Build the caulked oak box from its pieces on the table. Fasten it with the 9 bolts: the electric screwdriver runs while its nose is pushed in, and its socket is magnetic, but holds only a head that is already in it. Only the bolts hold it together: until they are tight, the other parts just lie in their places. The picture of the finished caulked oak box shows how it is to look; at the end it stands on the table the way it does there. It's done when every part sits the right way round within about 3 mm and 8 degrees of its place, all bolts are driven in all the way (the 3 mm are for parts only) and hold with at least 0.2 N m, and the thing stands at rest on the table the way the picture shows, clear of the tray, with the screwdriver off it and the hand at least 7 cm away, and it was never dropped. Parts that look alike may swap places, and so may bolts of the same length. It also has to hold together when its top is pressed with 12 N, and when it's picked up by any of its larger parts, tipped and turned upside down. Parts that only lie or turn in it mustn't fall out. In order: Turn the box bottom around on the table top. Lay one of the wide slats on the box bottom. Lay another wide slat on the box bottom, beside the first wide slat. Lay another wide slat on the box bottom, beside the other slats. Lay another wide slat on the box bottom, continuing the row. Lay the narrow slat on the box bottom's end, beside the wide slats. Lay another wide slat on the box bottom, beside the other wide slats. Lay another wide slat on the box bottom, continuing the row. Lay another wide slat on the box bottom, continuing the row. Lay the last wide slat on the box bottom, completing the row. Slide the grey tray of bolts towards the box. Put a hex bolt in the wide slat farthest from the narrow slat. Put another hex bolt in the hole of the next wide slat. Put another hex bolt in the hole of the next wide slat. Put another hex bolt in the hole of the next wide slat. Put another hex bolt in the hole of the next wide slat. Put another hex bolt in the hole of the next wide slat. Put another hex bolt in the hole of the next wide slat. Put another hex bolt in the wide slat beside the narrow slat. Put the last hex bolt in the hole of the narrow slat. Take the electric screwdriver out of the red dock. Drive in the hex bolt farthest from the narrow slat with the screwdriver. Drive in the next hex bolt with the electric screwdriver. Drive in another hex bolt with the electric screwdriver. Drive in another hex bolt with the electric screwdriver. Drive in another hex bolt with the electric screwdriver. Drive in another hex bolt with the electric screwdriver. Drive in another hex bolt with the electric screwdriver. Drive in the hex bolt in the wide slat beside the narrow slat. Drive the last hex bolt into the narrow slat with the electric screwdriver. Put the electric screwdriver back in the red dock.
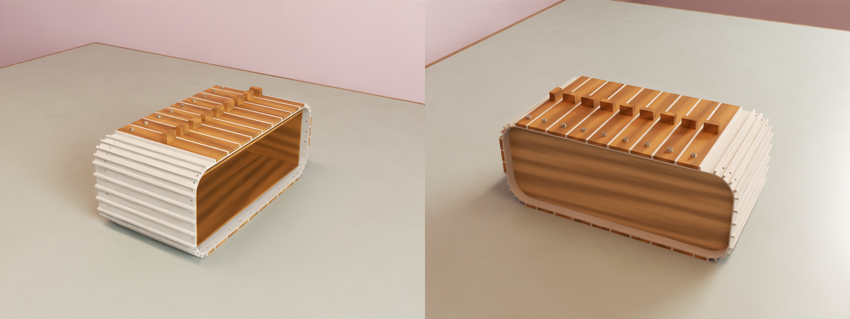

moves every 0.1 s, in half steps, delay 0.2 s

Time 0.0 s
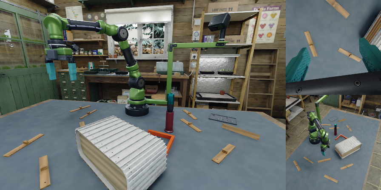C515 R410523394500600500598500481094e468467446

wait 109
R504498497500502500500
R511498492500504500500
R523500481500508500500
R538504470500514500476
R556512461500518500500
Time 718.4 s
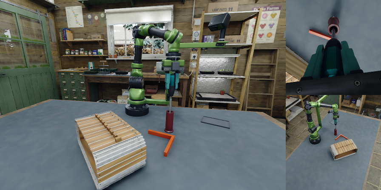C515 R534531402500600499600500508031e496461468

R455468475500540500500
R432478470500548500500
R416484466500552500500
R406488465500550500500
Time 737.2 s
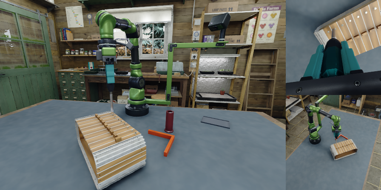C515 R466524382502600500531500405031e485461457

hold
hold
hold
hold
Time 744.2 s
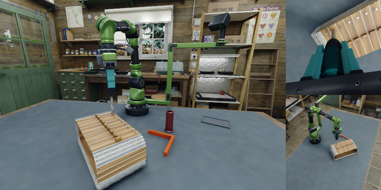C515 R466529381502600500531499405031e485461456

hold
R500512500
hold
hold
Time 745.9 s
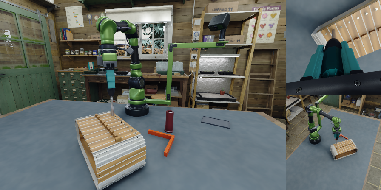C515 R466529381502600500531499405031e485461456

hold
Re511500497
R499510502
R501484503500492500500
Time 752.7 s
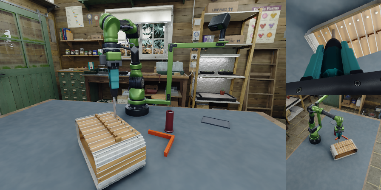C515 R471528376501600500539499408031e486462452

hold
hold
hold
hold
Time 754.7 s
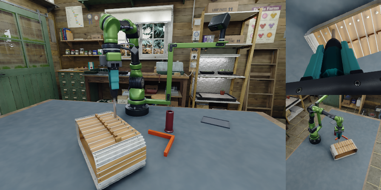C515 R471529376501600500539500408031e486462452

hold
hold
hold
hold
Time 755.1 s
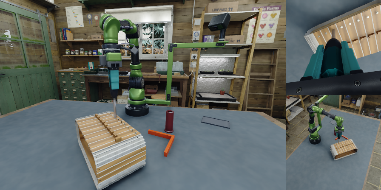C515 R471529376501600500539500408031e486462452

hold
R500512500
hold
hold
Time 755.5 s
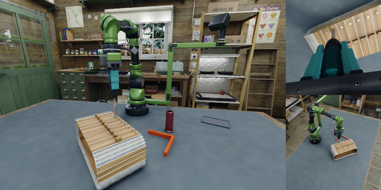C515 R471529376501600500540500408031e486462452

hold
hold
hold
hold
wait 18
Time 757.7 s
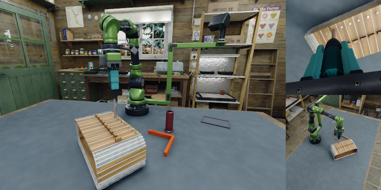C515 R471529376501600500539500408031e486462451

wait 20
R501510503
R499482502501492498500
R500450500501484498500
R503456495500486500500
R507484490
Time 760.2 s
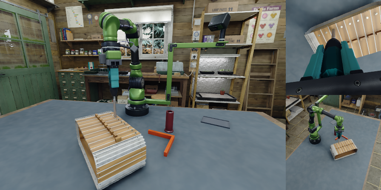C515 R471524376502600500544500410031e486462452

R513504484e506504485
R515510479
R514510480
R509506487
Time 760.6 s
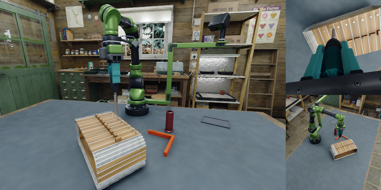C515 R473523373501600500547500412031e486463449

R506502492
hold
hold
hold
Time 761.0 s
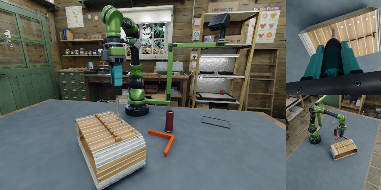C515 R475524371501600500547500412031e486463447

R500498500
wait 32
R500502500
R498508499
R498508499
R500506500
R500506500
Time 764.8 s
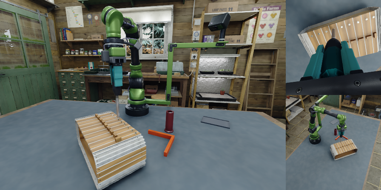C515 R474526371501600500547500412031e486463447

R500506500
R500508500
R500510500
hold
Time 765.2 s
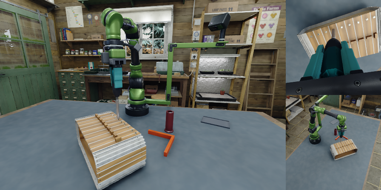C515 R474526370502600500547499412031e486463447

R500508500
R499510502
hold
R500508500
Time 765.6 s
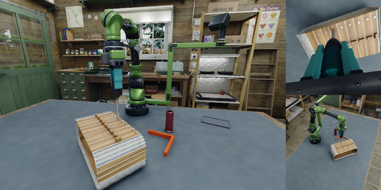C515 R474527370501600500547499412031e486463447

R500510500
R500512500
hold
R500512500
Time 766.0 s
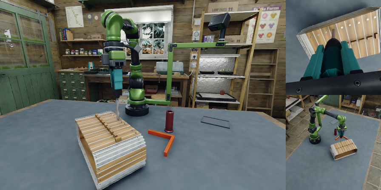C515 R474528370501600500547499412031e486463447

hold
hold
hold
R500512500
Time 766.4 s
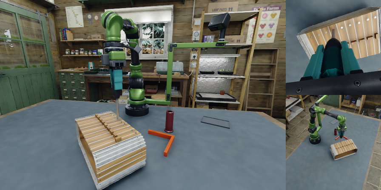C515 R474528370501600500547499412031e486463447

hold
hold
hold
R499514502
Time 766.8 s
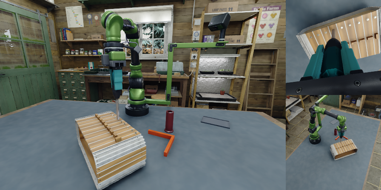C515 R474528370501600500547500412031e486463447

hold
hold
R500512500
hold
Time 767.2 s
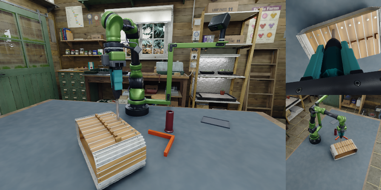C515 R474528370501600500547499412031e486463447

R500514500
hold
hold
hold
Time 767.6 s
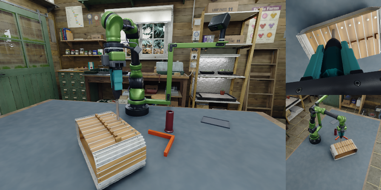C515 R474528370501600500547499412031e486463447

hold
hold
hold
hold
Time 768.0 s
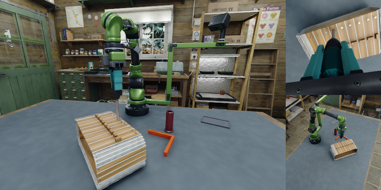C515 R474528370501600500547500412031e486463447

hold
hold
hold
hold
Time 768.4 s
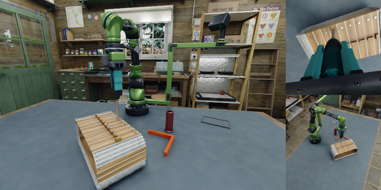C515 R474529370501600500547500412031e486463447

hold
R502512501
hold
R499512502
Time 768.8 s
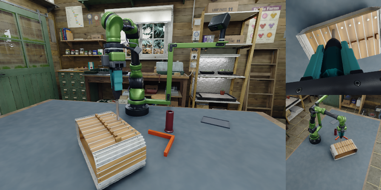C515 R474529370501600500547500412031e486463447

R499512502501500498500
hold
hold
R502512501
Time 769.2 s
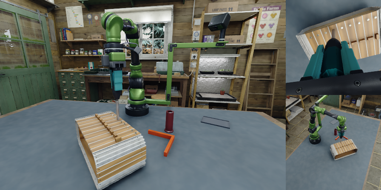C515 R474529370502600500547499412031e486463447

hold
R502514501
hold
hold
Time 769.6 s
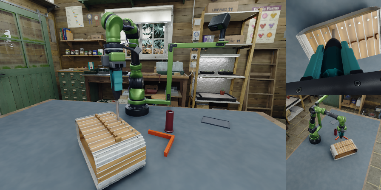C515 R474529370501600500547499412031e486463447

R499512502
hold
hold
hold
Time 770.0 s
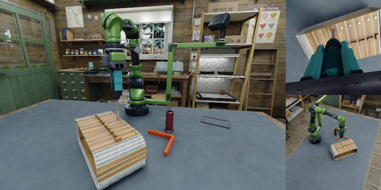C515 R474529370502600500547499412031e486463447

hold
R502500501502496501500
R501468503502488501500
R502452501501484498500
R505466494
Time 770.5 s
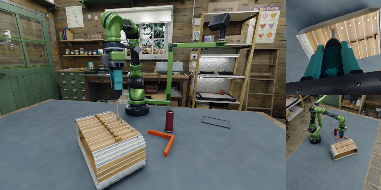C515 R474526371501600501550500414031e486463447

R509492487500496500500
R514506482
R515510479
R514508482
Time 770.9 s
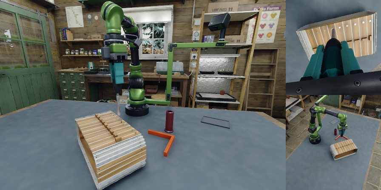C515 R476523368502600501555500416031e486464445

R508506488
hold
R501498498
hold
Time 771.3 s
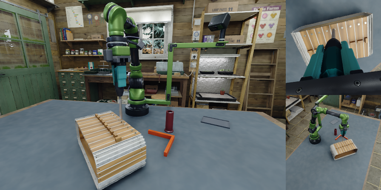C515 R478525365502600501555500416031e486465442

hold
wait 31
R498502499
R499506497500502500500
R499508497
